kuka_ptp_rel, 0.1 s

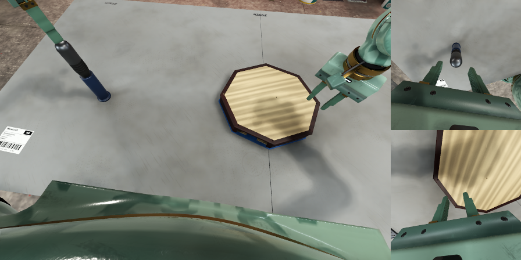R joints 106 61 -101 111 116 -96 118, 488 -300 111, 4 0 -100, 62 78 3, 34. L joints 131 67 -107 99 -119 120 -47, 490 392 253, 0 1 -100, -61 -79 -1, 62. Torso joints 238. Base. Camera 170 8 490, 43 6 -90, 14 -99 0

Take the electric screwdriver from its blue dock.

L: PTP_REL {A1 -0.64, A2 0.14, A3 0.07, A4 0.18, A5 0.05, A6 -0.72, A7 0.43}
